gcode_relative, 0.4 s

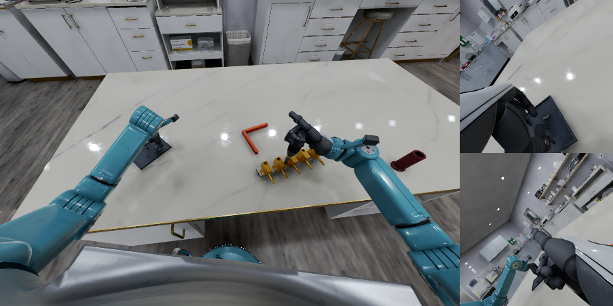R 441 -115 201, -50 86 7, 87 50 3, 0, tips 65 96 79, 22 32 67, 5 29 65. L 527 353 26, 0 -2 -100, -49 -87 2, 8, tips 18 -30 106, 18 -64 108, 6 -43 74. Base. Camera 163 7 532, 57 6 -82, 10 -100 0

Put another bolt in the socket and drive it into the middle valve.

T2 G91 G1 X1.9 Y8.6 Z-1.8 A1.2 B0.0 C4.7 S8.5
